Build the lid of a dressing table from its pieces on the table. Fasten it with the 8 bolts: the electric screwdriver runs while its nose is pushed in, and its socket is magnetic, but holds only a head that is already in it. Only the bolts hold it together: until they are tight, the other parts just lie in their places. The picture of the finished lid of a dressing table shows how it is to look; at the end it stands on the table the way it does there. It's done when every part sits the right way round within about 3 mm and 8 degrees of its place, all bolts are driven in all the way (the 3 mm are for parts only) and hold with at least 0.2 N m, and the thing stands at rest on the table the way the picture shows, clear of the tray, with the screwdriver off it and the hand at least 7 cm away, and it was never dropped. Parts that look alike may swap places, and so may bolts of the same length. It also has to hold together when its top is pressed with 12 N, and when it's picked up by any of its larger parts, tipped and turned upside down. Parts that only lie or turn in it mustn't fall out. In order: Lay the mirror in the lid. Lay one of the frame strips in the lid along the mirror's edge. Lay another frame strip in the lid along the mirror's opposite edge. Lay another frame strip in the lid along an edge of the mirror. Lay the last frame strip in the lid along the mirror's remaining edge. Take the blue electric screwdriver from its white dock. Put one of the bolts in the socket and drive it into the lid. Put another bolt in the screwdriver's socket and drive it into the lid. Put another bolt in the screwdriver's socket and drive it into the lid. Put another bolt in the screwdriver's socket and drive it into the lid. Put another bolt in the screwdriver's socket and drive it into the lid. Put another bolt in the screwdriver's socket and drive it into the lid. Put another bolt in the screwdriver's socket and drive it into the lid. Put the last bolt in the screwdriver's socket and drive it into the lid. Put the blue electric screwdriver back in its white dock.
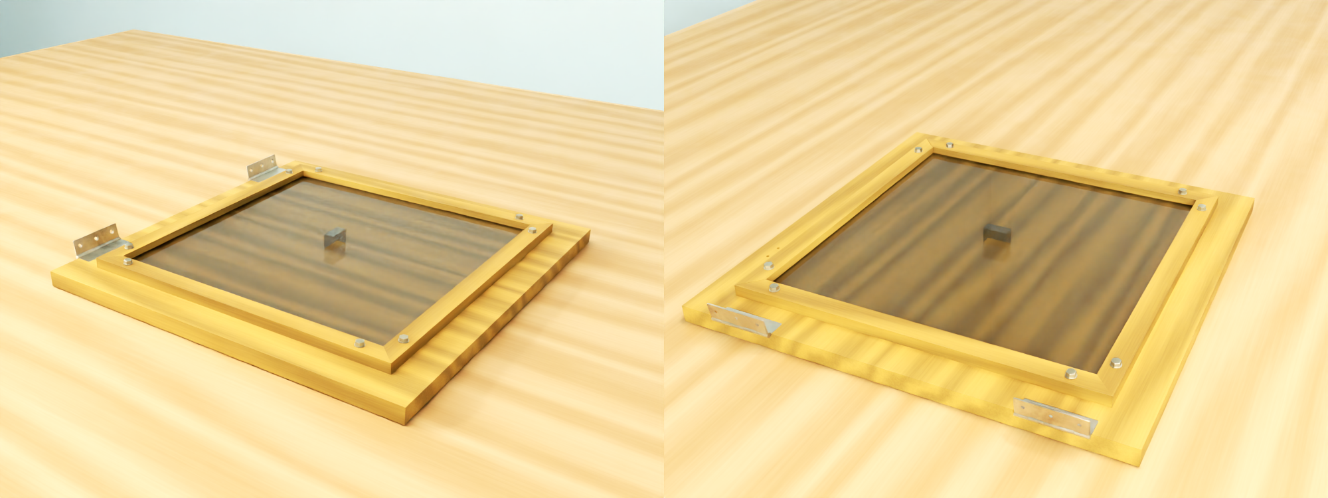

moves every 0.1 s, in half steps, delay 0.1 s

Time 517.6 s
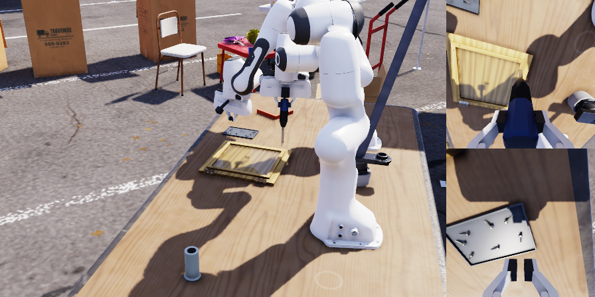C525 R513713781499600500423499564009e587578753 L564671710500600500599500490032e575566605

R500500500 L501518497
L501514497
L501508497
L499504498
L500500500
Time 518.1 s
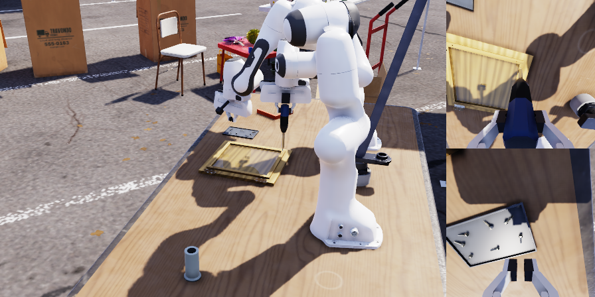C525 R513713781499600500423499564009e587578753 L564675710500600500599500490032e573567606

hold
hold
hold
hold
hold
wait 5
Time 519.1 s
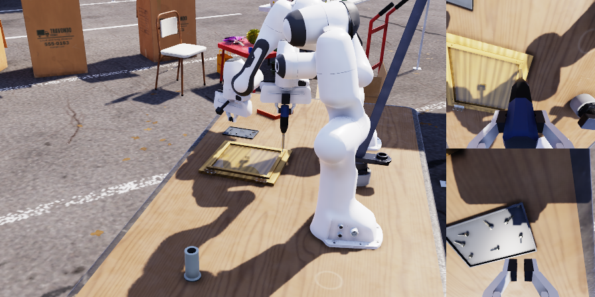C525 R513713781499600500423499564009e587578753 L564675710500600500599500490032e573567606

hold
hold
hold
hold
hold
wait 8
